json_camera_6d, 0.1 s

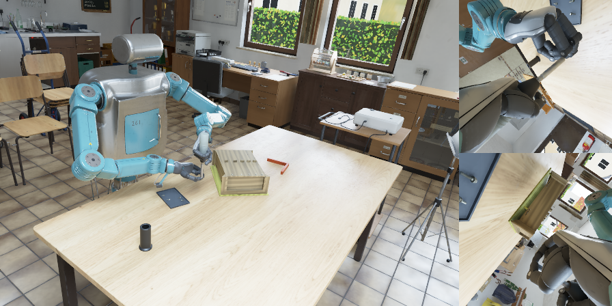R -115 111 1478, 84 45 -31, 48 -34 81, 0, tips 18 39 106, 19 52 108, 7 44 66. L -70 30 1397, 64 60 -48, 76 -45 47, 0, tips 37 -65 102, 19 -34 72, 5 -34 71. Base. Camera 841, 10 -91 -40
{"right": {"position": [-0.115, 0.111, 1.478], "rotation": [-0.260, 0.829, 0.496, 0.477, -0.336, 0.812], "gripper": 0.000, "thumb": [0.018, 0.039, 0.106], "index": [0.019, 0.052, 0.108], "middle": [0.007, 0.044, 0.066]}, "left": {"position": [-0.070, 0.030, 1.397], "rotation": [-0.062, 0.666, 0.743, 0.762, -0.450, 0.466], "gripper": 0.000, "thumb": [0.037, -0.065, 0.102], "index": [0.019, -0.034, 0.072], "middle": [0.005, -0.034, 0.071]}, "base": [0.000, 0.000, 0.000]}

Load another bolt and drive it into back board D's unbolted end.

{"right": {"position": [-0.115, 0.111, 1.478], "rotation": [-0.259, 0.829, 0.496, 0.477, -0.337, 0.812], "gripper": 0.000, "thumb": [0.018, 0.041, 0.106], "index": [0.020, 0.049, 0.106], "middle": [0.007, 0.044, 0.066]}, "left": {"position": [-0.070, 0.027, 1.395], "rotation": [-0.065, 0.663, 0.746, 0.762, -0.450, 0.465], "gripper": 0.000, "thumb": [0.034, -0.069, 0.100], "index": [0.022, -0.044, 0.055], "middle": [0.006, -0.042, 0.054]}, "base": [0.000, 0.000, 0.000]}
